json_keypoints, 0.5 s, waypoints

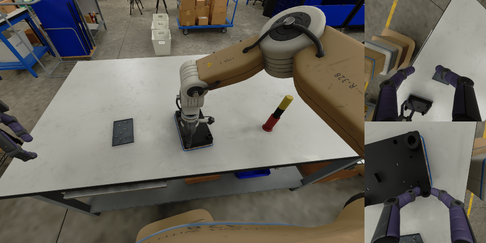R 419 -132 62, 1 0 -100, -96 29 0, 17, tips 0 -17 146, 0 17 146. L 370 291 277, 0 1 -100, 90 43 0, 44, tips 0 30 146, 0 -30 146. Base. Head -15 50. Camera 97 -19 589, 62 -17 -77, -26 -97 0
{"right": {"points": [418.0, -132.6, 181.7, 436.6, -137.5, 61.7, 400.7, -126.8, 61.6], "thumb": [0.0, -17.0, 145.5], "index": [0.0, 17.0, 145.9]}, "left": {"points": [370.4, 290.7, 396.9, 398.8, 305.2, 276.9, 341.2, 277.4, 276.9], "thumb": [0.0, 30.2, 146.0], "index": [0.0, -30.3, 146.4]}, "base": [0.0, 0.0, 0.000], "head": [-0.261, 0.873]}

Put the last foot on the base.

{"right": {"points": [418.9, -133.1, 182.4, 428.1, -135.0, 62.3, 408.7, -129.4, 62.4], "thumb": [0.0, -14.3, 144.7], "index": [0.0, 11.3, 144.3]}, "left": {"points": [370.4, 291.0, 396.8, 398.8, 305.7, 276.8, 341.3, 277.9, 276.7], "thumb": [0.0, 31.1, 145.9], "index": [0.0, -30.3, 146.2]}, "base": [0.0, 0.7, 0.001], "head": [-0.259, 0.873]}
